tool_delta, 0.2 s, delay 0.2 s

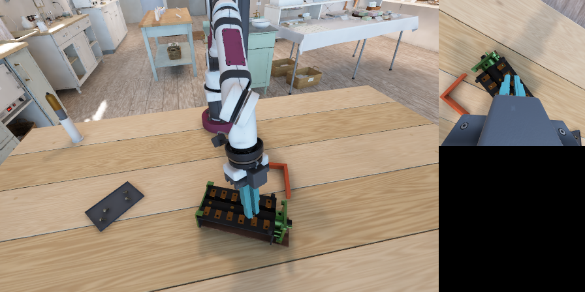R 54 404 237, 12 97 -19, -84 0 -54, 8. Camera 539, -3 66 75, 100 4 0

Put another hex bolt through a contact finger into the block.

R503495507500500500492
